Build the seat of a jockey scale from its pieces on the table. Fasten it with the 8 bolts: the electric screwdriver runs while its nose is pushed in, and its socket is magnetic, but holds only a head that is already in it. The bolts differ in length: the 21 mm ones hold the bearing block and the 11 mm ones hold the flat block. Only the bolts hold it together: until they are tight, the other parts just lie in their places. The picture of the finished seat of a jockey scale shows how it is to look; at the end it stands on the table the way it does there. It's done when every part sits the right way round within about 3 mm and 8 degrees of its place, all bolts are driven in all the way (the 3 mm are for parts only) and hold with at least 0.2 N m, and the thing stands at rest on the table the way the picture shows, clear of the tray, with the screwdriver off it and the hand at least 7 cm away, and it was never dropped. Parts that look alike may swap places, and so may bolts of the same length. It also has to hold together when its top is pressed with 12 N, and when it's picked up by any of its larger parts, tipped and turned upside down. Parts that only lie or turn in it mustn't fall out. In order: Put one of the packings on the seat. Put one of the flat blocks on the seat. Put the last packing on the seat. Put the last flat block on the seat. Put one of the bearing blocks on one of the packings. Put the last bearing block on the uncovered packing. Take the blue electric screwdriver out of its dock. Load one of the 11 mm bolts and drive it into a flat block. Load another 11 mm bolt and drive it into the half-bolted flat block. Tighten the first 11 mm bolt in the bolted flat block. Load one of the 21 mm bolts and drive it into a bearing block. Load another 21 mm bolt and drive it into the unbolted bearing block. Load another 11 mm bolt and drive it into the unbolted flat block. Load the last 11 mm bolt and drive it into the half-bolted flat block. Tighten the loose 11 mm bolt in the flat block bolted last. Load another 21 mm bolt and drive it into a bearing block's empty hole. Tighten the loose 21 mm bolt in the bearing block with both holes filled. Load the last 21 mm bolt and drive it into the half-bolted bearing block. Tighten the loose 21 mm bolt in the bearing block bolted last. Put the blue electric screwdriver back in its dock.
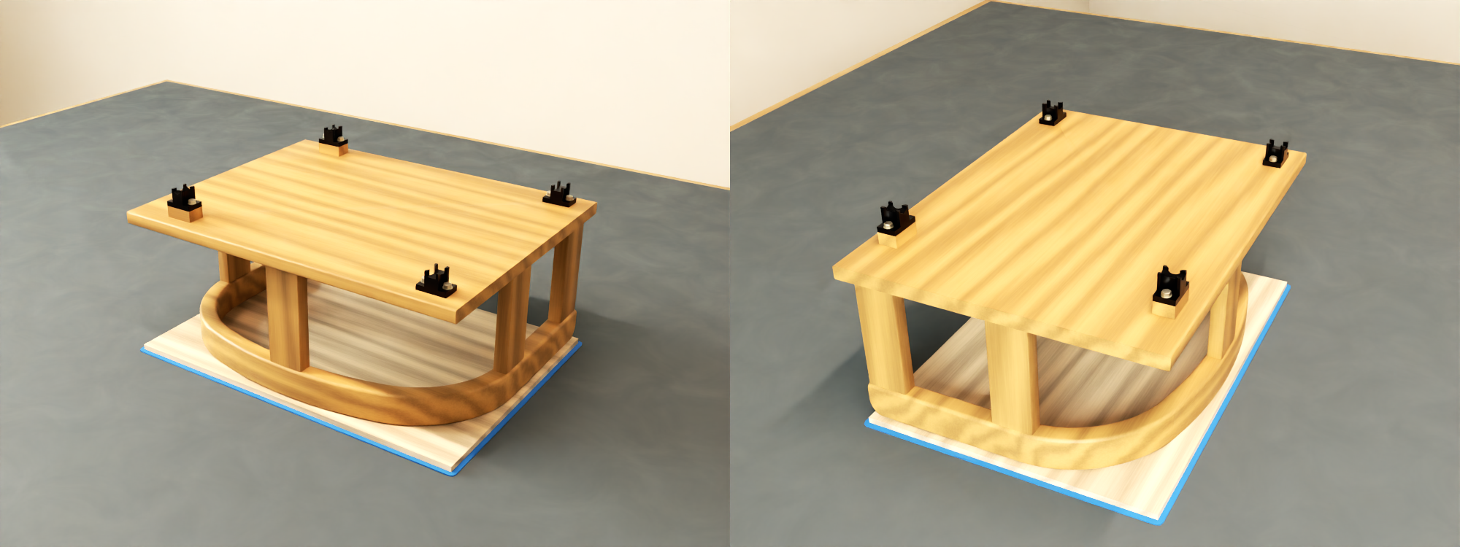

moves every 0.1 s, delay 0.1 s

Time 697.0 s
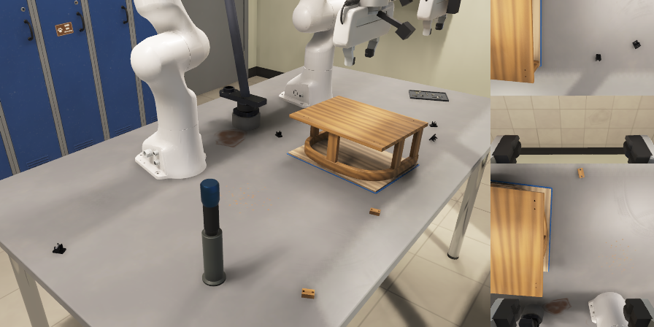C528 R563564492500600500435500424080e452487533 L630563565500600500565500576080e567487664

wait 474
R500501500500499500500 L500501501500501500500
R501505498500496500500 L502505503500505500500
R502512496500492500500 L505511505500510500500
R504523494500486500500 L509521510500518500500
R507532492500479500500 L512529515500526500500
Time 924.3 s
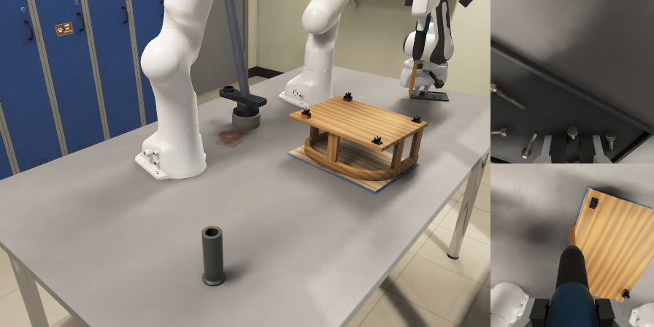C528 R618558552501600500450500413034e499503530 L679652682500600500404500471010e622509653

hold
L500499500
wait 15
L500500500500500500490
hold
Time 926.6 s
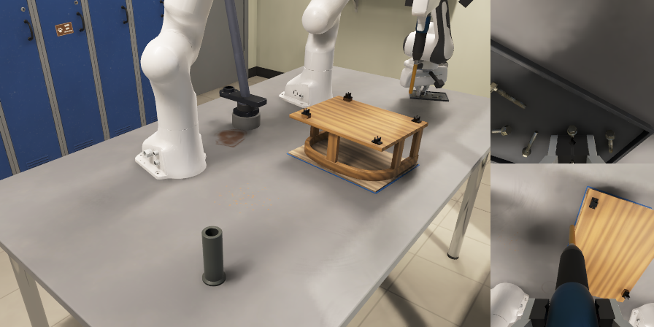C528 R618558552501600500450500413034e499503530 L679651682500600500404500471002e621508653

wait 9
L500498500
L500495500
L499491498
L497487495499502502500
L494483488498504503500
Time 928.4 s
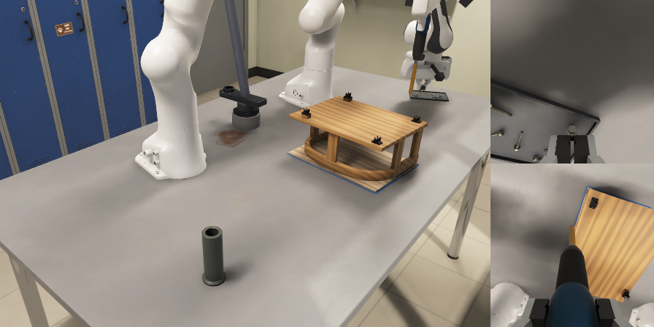C528 R618558552501600500450500413034e499503530 L674642672491599494402490481003e612501653

L480488455490512510500
L479489455489512510500
L479490454489512510500
L479490454488512510500
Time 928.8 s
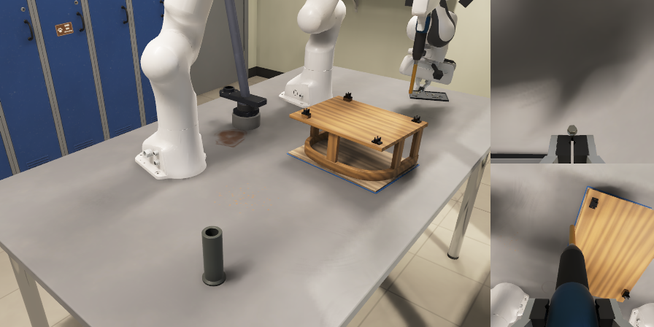C528 R618558552501600500450500413034e499503530 L665637653475595484403475501002e604497654

L479490454488511509500
L479489455487511508500
L479489455486511508500
L480489455486511508500
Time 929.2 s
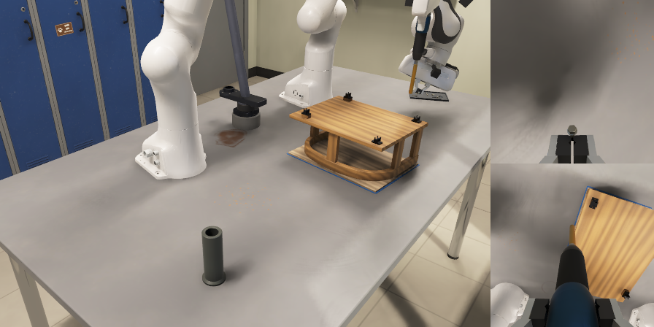C528 R618558552501600500450500413034e499503530 L656633634460588474409465522002e601495653

L480489454486510508500
L480488454485509508500
L480488454485509507500
L479489454485509507500
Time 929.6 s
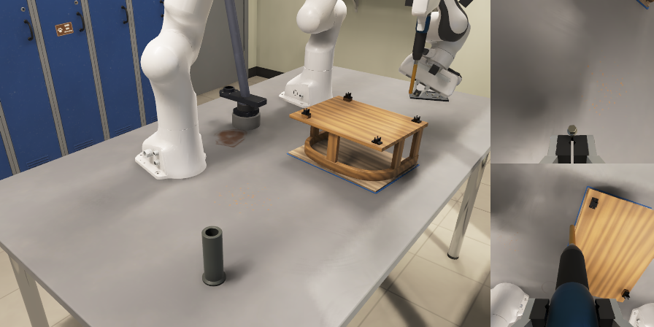C528 R618558552501600500450500413034e499503530 L647628615446576464418462543002e600496651

L479490454484508507500
L480489455483508506500
L480488455483507506500
L480488455483507506500
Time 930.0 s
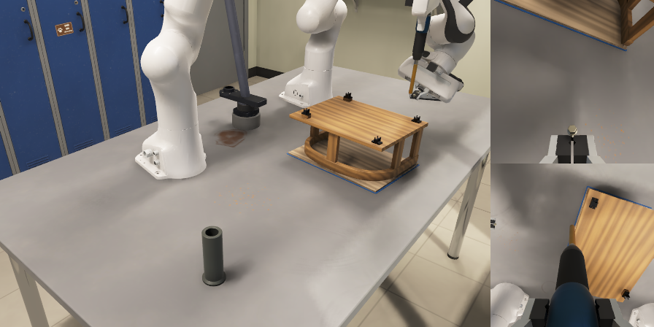C528 R618558552501600500450500413034e499503530 L638623597435562457428467561002e601497647

L480489455483506506500
L480489454483505506500
L479489454483505506500
L480489454482505505500
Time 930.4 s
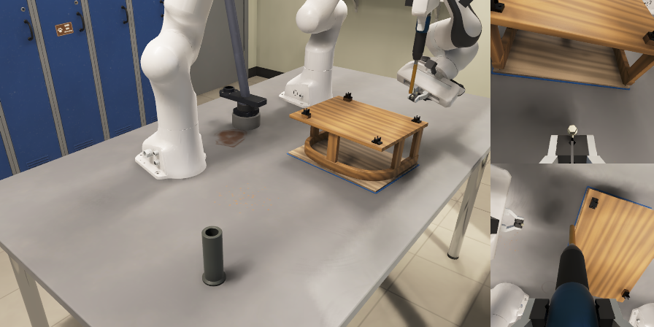C528 R618558552501600500450500413034e499503530 L629618578426545451437477574002e603500642

L481489454482504505500
L482490457483503505500
L484491461484502505500
L487492468487501504500
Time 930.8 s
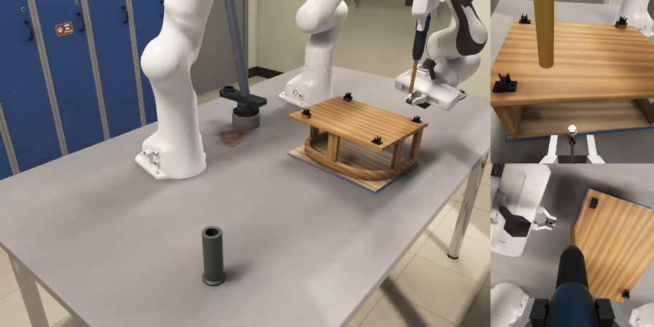C528 R618558552501600500450500413034e499503530 L621614560420528447443492582002e606504636

L491495478491500502500
L495497488495499501500
L499499495
hold
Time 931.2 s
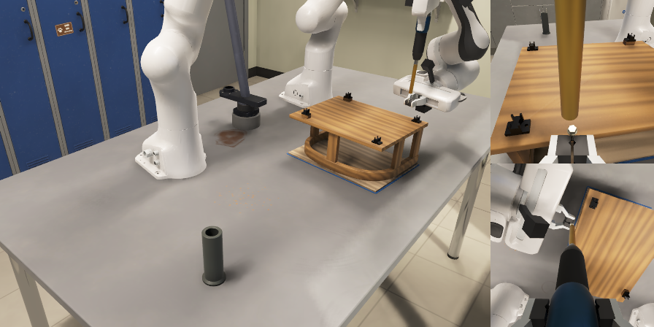C528 R618558552501600500450500413034e499503530 L617612552419519445444499583002e608506633

L501500500499500500500
hold
hold
hold
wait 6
